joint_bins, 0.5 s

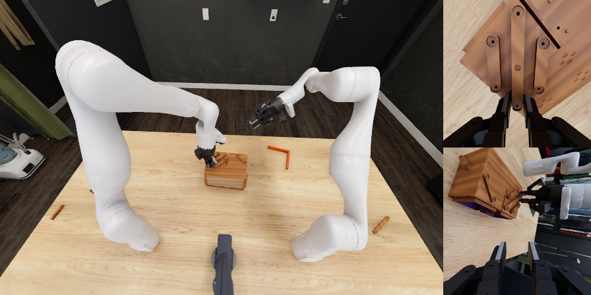R joints 0 47 8 69 -54 102 -142, 533 -124 1037, -38 78 -50, -19 47 87, 31. L joints 44 21 8 110 -4 49 14, 368 92 920, 0 1 -100, -74 -67 0, 19. Camera -83 4 1581, 64 4 -77, 6 -100 0

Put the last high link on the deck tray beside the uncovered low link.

128 128 128 128 128 128 128 91 111 113 132 129 130 142 146 91
